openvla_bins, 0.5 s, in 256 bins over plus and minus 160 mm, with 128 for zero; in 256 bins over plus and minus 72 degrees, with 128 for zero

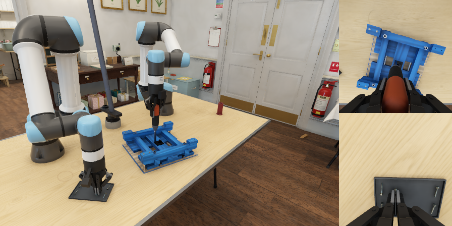R -280 293 821, -3 92 39, -100 -5 3, 2. L -70 -6 1062, -4 92 38, 68 -26 69, 36. Camera 624, 4 -92 -38

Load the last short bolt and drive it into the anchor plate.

130 108 124 144 157 143 0 123 102 108 128 128 128 3
